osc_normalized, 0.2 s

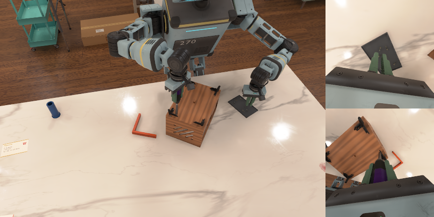R 549 -225 293, 0 1 -100, 56 -83 -1, 29. L 468 220 56, 0 0 -100, -31 -95 0, 10. Base. Camera 1256 -431 1082, -63 13 -76, 20 98 -1

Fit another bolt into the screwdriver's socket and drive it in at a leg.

[0.000, -0.002, -0.017, 0.000, 0.000, 0.000, 0.99, 0.000, 0.000, 0.000, 0.000, 0.000, 0.000, 0.82, 0.000, 0.000, 0.000]
